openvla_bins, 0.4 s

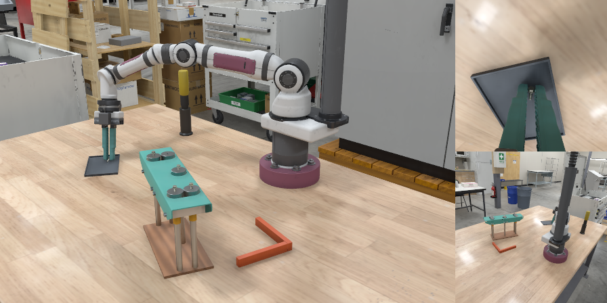R -366 14 1584, -2 99 11, 98 4 -19, 9. Camera 600, -2 -93 -36

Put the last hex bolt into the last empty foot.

128 122 125 128 128 128 0
